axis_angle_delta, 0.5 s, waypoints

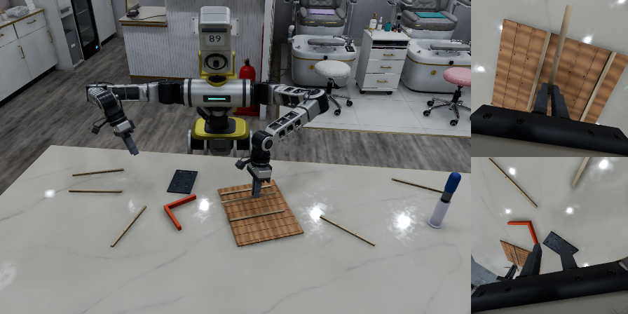R 389 -305 184, 22 38 -90, -75 -52 -41, 32. L 514 158 85, 18 -9 -98, -93 -33 -14, 9. Base. Camera 1526 90 940, -82 -1 -57, -1 100 0

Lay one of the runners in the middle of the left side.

right position: -6.4 -7.8 -6.1; rotation: -0.43 0.60 -0.67 19.5
left position: -0.5 2.1 -4.5; rotation: -0.11 0.90 -0.42 9.1; gripper: 0.0
base: 0.0 0.0 0.0
